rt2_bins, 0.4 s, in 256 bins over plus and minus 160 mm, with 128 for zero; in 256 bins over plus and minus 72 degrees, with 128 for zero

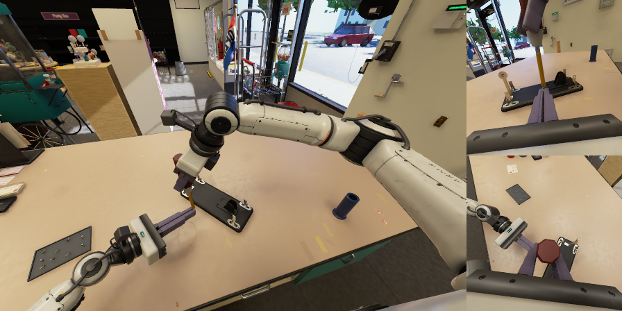R 478 47 222, 24 44 -86, 87 -49 0, 30. L 467 49 76, 50 -82 -25, -85 -52 0, 2. Base. Head -14 40. Camera 153 -21 568, 75 -19 -64, -25 -97 0

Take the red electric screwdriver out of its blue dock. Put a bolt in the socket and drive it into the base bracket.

0 128 128 128 128 128 128 255 128 127 132 128 128 128 245 128 128 128 128 128
